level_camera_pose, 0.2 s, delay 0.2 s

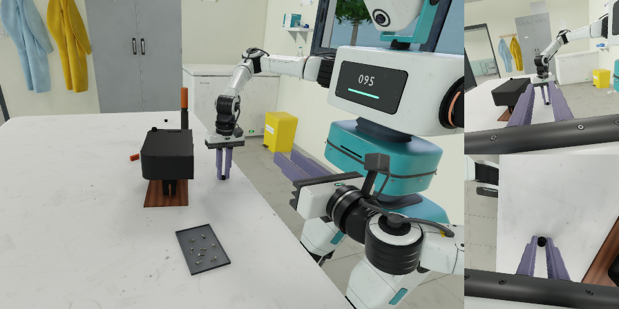R -2 477 867, 1 100 0, -94 1 -35, 18. L 130 234 514, -35 0 94, 94 0 35, 30. Base. Camera 1257, 3 41 91, 100 -6 0
R499619467501600500406501465018 L532558379465500594594500535030 B500500500

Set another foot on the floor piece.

R497602467501600500405501468000
